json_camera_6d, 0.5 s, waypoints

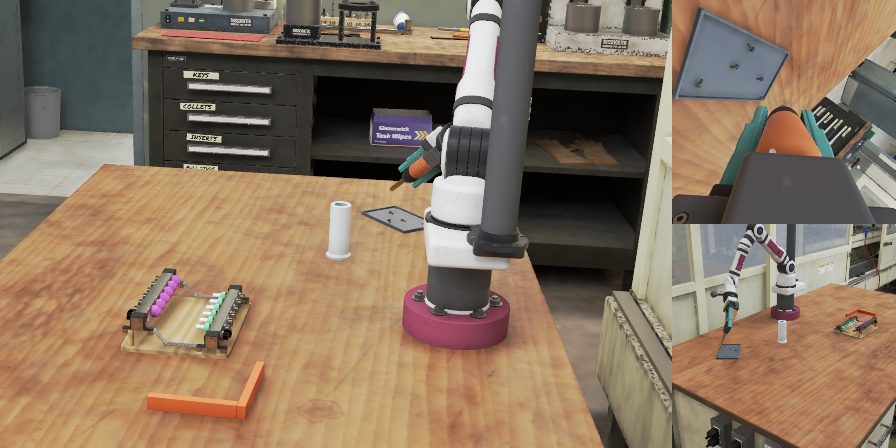R 157 -103 2061, -48 38 79, -63 -77 -1, 32. Camera 652, 5 -95 -31
{"arm": {"position": [0.157, -0.103, 2.061], "rotation": [-0.607, 0.505, -0.614, -0.634, -0.774, -0.010], "gripper": 0.032}}

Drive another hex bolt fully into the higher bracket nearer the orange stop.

{"arm": {"position": [0.165, -0.094, 2.054], "rotation": [-0.695, 0.403, -0.595, -0.561, -0.822, 0.099], "gripper": 0.000}}
